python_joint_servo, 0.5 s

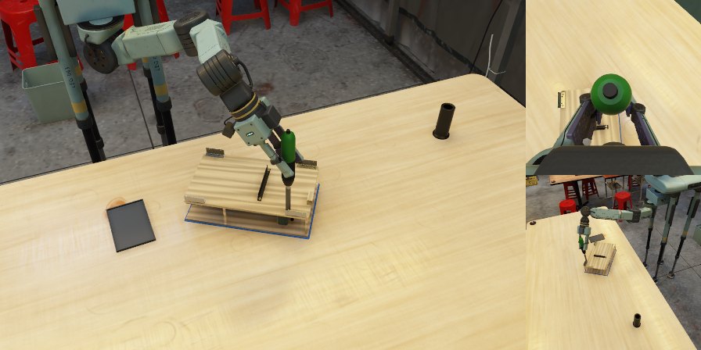R joints -46 111 89 55 104 88 119, 911 298 984, 33 45 -83, 80 -60 -2, 30. Torso joints 547. Base. Camera 1669 -11 1713, -69 23 -68, 34 94 -3
arm.servo_j([-0.811, 1.942, 1.548, 0.962, 1.807, 1.528, 2.086])
arm.gripper.move(0.030)
torso.move(0.547)
base.move(0.000, 0.000, 0.000)

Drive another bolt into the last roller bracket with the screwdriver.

arm.servo_j([-0.818, 1.935, 1.551, 0.976, 1.811, 1.521, 2.076])
arm.gripper.move(0.001)
